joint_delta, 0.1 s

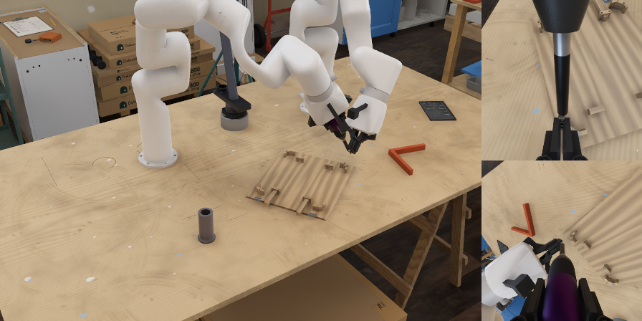R joints -2 13 32 108 33 57 24, 497 21 240, -15 56 -82, -27 -82 -51, 35. L joints 21 2 -4 143 66 32 -115, 464 143 103, 15 -55 -82, -97 -26 0, 2. Camera 1516 -924 983, -71 45 -54, 53 85 0

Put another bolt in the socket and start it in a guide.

R499499500500502501499466 L501498501499496500505499
